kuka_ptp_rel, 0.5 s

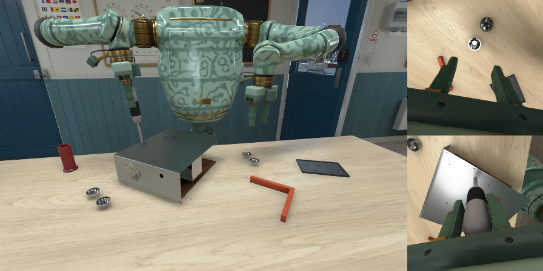R joints 87 69 -86 131 -124 101 -67, 351 -260 253, -1 10 -100, -99 -14 0, 36. L joints 85 43 -99 121 106 -95 135, 369 158 176, -4 -2 -100, -47 88 0, 54. Torso joints 369. Base. Camera 981 -118 364, -93 12 -35, 14 99 -1

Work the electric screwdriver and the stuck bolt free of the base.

R: PTP_REL {A1 2.81, A2 -1.52, A3 -3.47, A4 -2.00, A5 1.67, A6 -0.19, A7 -17.92}
L: PTP_REL {A1 -0.30, A2 -0.05, A3 -0.06, A4 -0.18, A5 -0.31, A6 0.17, A7 -0.16}
SET_torso({t1 1.8})
